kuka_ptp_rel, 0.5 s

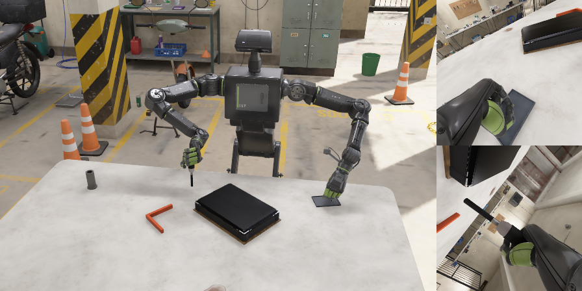R joints 90 50 -123 121 -23 -79 29, 560 -252 222, 77 -64 -2, 64 77 1, 0, tips 35 62 103, 20 36 69, 5 34 70, -9 31 65, -22 31 60. L joints 5 78 -29 97 101 -33 -12, 417 384 25, -8 -30 -95, -97 24 0, 0, tips 18 -39 106, 19 -51 108, 6 -45 64, -10 -42 57, -22 -41 52. Torso joints 394. Base. Camera 2071 229 1147, -86 -18 -47, -19 98 -1

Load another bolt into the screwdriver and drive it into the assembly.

R: PTP_REL {A1 -3.66, A2 -14.22, A3 8.87, A4 -4.42, A5 12.99, A6 -3.14, A7 6.63}
R: SET_middle({middle_x 0.3, middle_y 0.0, middle_z 1.0})
L: PTP_REL {A1 4.90, A2 -4.00, A3 -2.09, A4 0.26, A5 -3.08, A6 -0.28, A7 12.18}
L: GRIP(0.1)
L: SET_thumb({thumb_x 0.1, thumb_y -1.3, thumb_z -0.9})
L: SET_middle({middle_x 0.0, middle_y 0.1, middle_z -1.6})
L: SET_ring({ring_x 0.1, ring_y -1.2, ring_z -0.9})
L: SET_little({little_x -0.3, little_y 0.0, little_z -1.2})
